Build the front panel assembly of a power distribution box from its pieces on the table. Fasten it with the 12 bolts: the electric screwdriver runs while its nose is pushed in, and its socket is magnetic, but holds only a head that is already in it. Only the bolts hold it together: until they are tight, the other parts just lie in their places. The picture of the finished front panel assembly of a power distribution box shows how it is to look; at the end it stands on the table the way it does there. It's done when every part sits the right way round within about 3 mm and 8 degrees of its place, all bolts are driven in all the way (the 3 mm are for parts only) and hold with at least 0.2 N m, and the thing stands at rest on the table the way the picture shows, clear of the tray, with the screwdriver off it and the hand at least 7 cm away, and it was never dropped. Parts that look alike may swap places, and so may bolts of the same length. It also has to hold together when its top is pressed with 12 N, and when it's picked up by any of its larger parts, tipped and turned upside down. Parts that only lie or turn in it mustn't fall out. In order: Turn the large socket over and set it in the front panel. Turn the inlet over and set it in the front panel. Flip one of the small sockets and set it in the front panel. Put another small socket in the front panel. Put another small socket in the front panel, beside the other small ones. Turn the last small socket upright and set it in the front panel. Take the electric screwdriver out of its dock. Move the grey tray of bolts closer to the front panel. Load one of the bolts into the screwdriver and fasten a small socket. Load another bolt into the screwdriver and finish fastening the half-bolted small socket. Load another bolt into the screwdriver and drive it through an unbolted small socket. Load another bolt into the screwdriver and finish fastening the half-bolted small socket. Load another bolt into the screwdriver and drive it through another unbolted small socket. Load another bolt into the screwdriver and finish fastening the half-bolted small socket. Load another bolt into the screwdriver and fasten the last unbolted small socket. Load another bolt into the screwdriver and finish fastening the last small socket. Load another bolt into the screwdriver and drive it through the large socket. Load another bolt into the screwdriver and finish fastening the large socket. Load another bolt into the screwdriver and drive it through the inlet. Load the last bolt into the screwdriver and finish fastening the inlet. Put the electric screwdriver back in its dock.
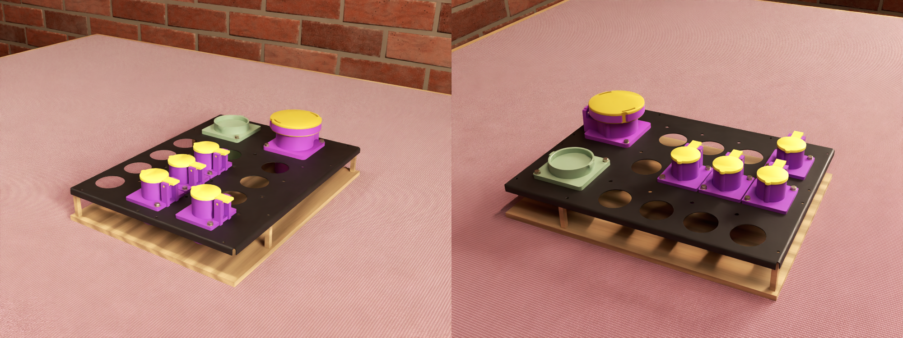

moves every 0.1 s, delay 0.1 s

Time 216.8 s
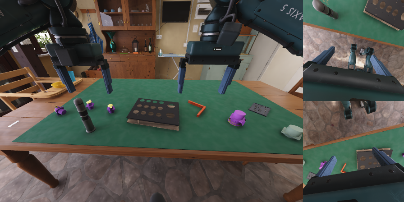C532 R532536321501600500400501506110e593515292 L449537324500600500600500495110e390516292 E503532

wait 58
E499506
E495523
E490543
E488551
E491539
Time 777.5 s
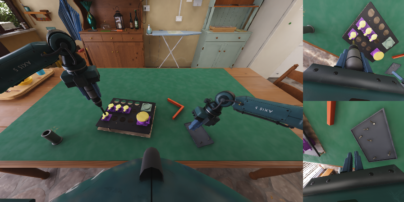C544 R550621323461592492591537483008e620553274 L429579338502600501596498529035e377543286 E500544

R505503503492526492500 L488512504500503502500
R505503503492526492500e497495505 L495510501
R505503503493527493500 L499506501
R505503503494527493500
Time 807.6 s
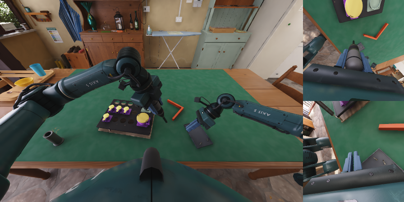C544 R543621322441579485533540585005e620560271 L499578325536593510555470578035e409555308 E500544

R505503505486523490500 L454494531503514509500
R505504505486524490500 L454496531502514509500
R505504506487524490500 L454498530502514510500
R504503506487524490500 L454499530502515510500
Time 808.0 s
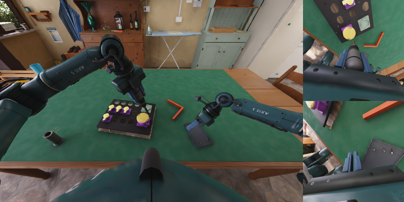C544 R546622324448584488564548559005e619559273 L479577338525597506573477564035e401551305 E500544

R504503505488524491500 L454501530502515509500
R505503505488525491500 L453502531501515509500
R505503504488525491500e498494506 L453502531501515509500
R504503505489525491500 L454504530500514509500
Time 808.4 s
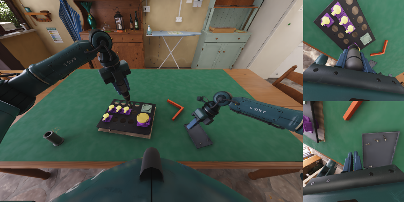C544 R548624326456589489586546524005e618558275 L459578350513599503588487546035e397547303 E500544

R504502505490526491500 L455507529500514509500
R505502505491526491500 L462511525500512507500
R505502505491526491500 L469514521500510506500
R504503506491526492500 L478515516500508505500
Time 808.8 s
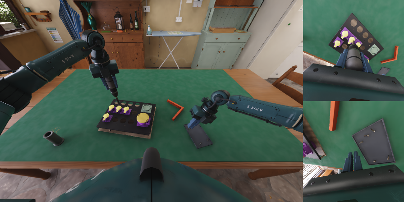C544 R550625328464593492593534484005e617557278 L443583361503600501595497530035e397546303 E500544

R504503506492527492500 L486514510500505503500
R505503505493527492500 L494511505500503501500
R504503504494527492500 L498508502
R504503505494527493500
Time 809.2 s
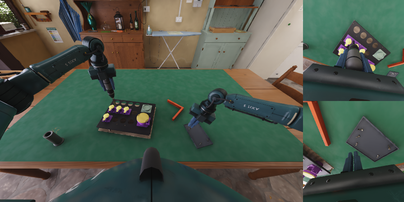C544 R551626330471596494584522450005e616557279 L439588364501600501597499525035e397547303 E500544

R504503505494527493500 L501501500
R505503505495528493500
R504503505496528493500
R504502505496528493500
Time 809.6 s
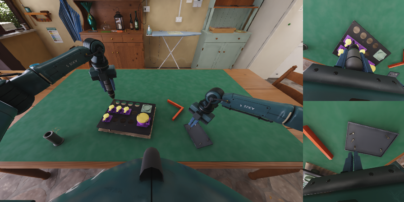C544 R553627332481598497555508417005e614557282 L439589364501600501597499525035e397548303 E500544

R505502505497528493500e496497507
R505502505498528493500
R504502505498527494500
R504504505498525495500
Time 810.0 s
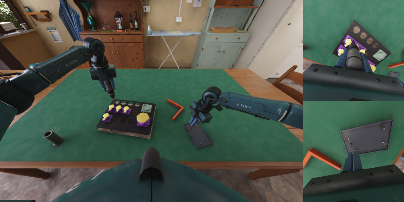C544 R555628335490599499518501402005e613556284 L439588364500600501597499525035e397547303 E500544

R504507504499521495500
R503508502500516496500
R501508501500511498500
R501507501500507499500 L500499499500500501500
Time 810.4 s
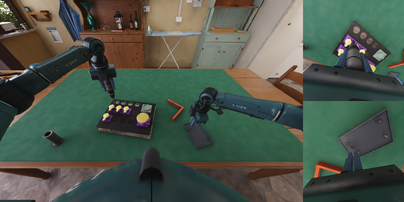C544 R556631336495600500493500400005e611558285 L439588364501600501597499525035e397547303 E500544

R500506501
R500504500 L500498500
hold
hold
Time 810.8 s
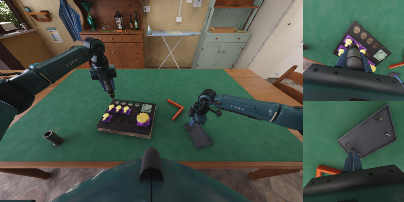C544 R556632336496600500490500400005e611558286 L439588364500600501597500525035e397547304 E500544

R500500500
hold
hold
hold
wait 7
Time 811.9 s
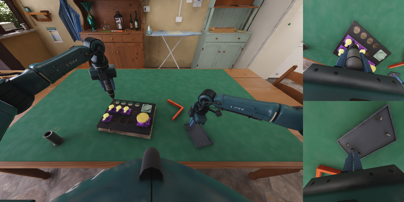C544 R556633336496600500490500400005e611559286 L439588364500600501597500525035e397547304 E500544

hold
hold
hold
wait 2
R500501500500501500500
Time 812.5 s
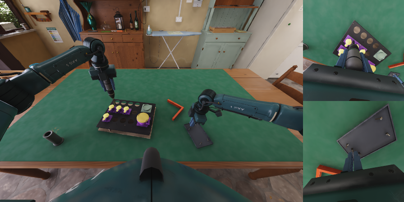C544 R556632336496600500490500400005e611559286 L439588364500600501597500525035e397547304 E500544

R500503500500503500500
R500505500500504500500
R501505500
R500504499
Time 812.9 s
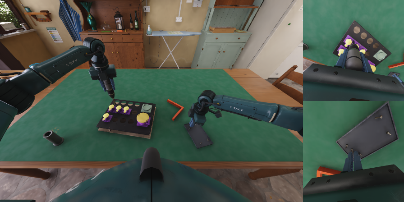C544 R556634336496600501486500401005e610559286 L439588364500600501597500525035e397547303 E500544

R500504499
R500504500
R500503500
R500502500
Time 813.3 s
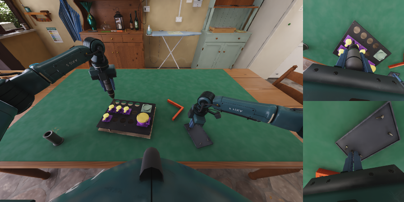C544 R556636336496600501486500401005e610560286 L439588364500600501597500525035e397547303 E500544

R500502500
hold
R500502500
hold
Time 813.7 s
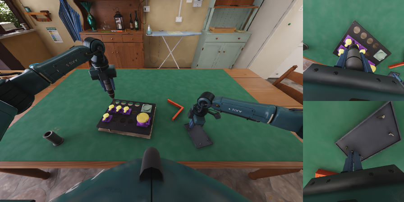C544 R556636336496600501486500401005e610560286 L439588364500600501597500525035e397547304 E500544

R500500500
hold
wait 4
R500500500500500500495
hold
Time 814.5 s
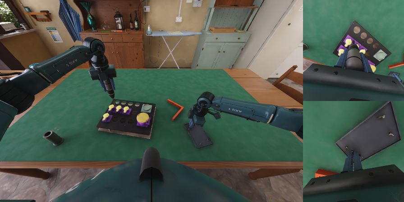C544 R556636336496600501486500401005e610560286 L439588364500600501597500525035e397547304 E500544

hold
hold
hold
hold
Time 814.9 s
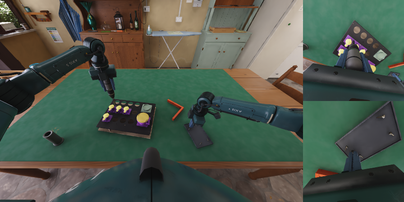C544 R556636336496600501486500401002e610560286 L439588364500600501597500525035e397547304 E500544

hold
hold
hold
hold
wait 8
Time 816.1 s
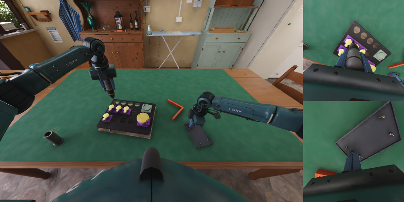C544 R556636336496600501487500401002e610560286 L439588364500600501597500525035e397547304 E500544

hold
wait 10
L500500500
L500501500
L500503500
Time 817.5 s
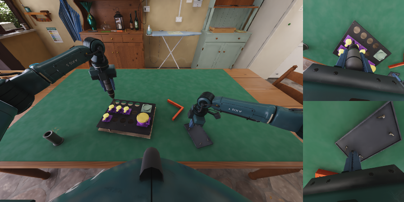C544 R556636336496600501487500401002e610560286 L439588364500600501597500525035e397547304 E500544

L500502500
L500502500
L500501500
L500501500
